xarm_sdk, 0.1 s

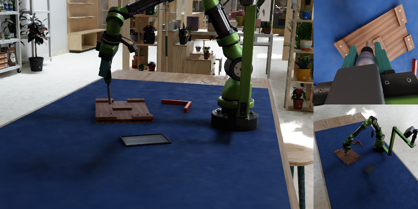R 486 52 184, 29 -28 -92, 3 -95 30, 37. Camera -34 1545 434, 20 -95 -23, -98 -21 2
arm.set_servo_cartesian([486.0, 51.9, 183.7, 161.9, -15.5, 7.0])
arm.set_gripper_position(333)

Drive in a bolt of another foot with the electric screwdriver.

arm.set_servo_cartesian([489.0, 70.5, 189.0, 169.3, -16.3, 9.5])
arm.set_gripper_position(0)
